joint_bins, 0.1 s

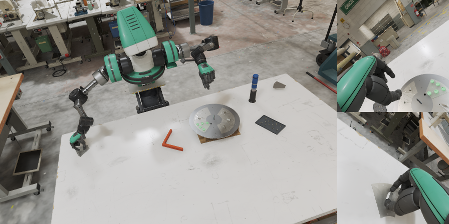R joints 32 66 -15 101 32 -109 103, 474 -522 16, 0 0 -100, -9 -100 0, 11, tips 15 28 125, 15 65 125, 6 44 74, -10 40 66, -21 39 59. L joints 67 92 -30 133 62 -61 50, 526 300 268, 42 0 -91, -91 0 -42, 18, tips 15 -24 125, 15 -70 126, 6 -43 74, -10 -40 66, -21 -39 59. Torso joints 145. Base. Camera 1557 -110 1064, -75 12 -66, 26 96 -13

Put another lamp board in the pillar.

128 128 128 128 128 128 128 9 128 129 127 128 128 128 128 128 128 128 128 128 128 128 128 128 128 128 128 128 128 128 49 128 128 128 128 128 128 128 128 128 128 128 128 128 128 128 128 128 128 128
